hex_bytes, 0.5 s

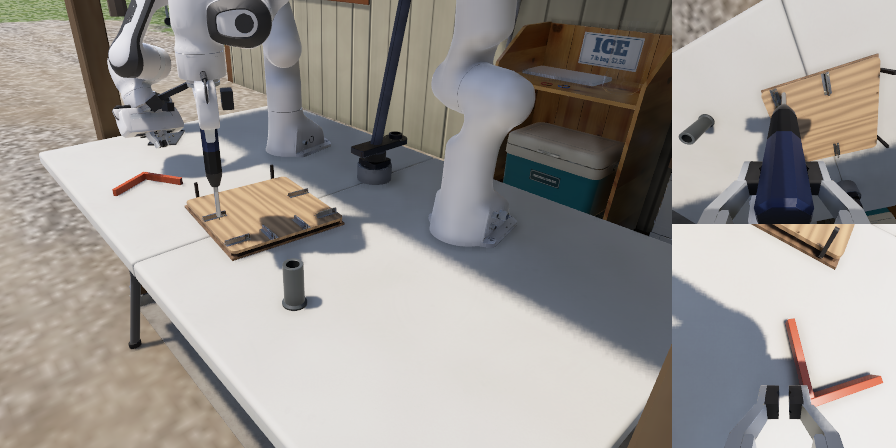R -504 489 1372, 44 77 -45, -53 -18 -83, 8. L -252 317 958, -1 100 0, -28 0 96, 33. Camera 587, 0 48 88, 100 0 0

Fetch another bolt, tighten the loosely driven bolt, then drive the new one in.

53A52B666A285DD4A3C7779973295C7ED7F87BEFFF
